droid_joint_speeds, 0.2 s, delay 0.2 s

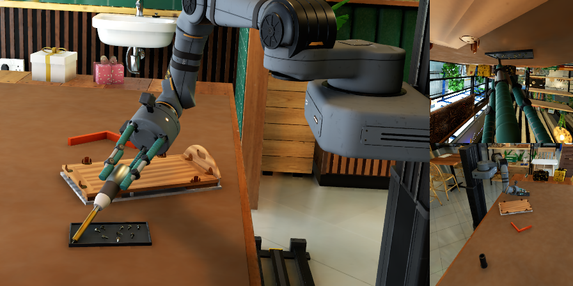R joints -27 84 79 83 24 88 -59, 516 -13 77, 35 82 -45, -74 -5 -67, 37. Torso joints 783. Base. Camera 337 1227 528, -1 -96 -28, -100 -1 6

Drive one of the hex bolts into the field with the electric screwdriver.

[-0.04, 0.03, 0.00, -0.02, 0.00, -0.01, -0.36, 0.85, 0.001, 0.000, 0.000, 0.00]
